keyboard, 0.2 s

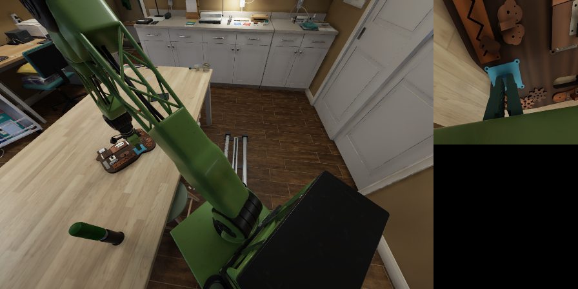R -459 697 524, 1 100 0, -73 1 69, 7. Base. Camera 710, 0 78 63, 100 0 0

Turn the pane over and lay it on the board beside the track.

> z15
